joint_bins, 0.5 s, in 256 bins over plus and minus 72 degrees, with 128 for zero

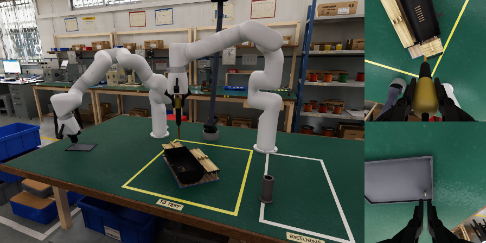R joints -18 33 -31 109 5 50 -62, 391 -729 45, -25 -6 -97, 22 -98 0, 7. L joints 24 0 39 108 -1 72 -96, 276 -97 281, 1 0 -100, 34 -94 0, 34. Camera 1280 342 530, -88 -37 -30, -38 92 -2

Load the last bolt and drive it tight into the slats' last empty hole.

127 130 129 128 129 127 127 26 128 128 128 129 128 126 128 0
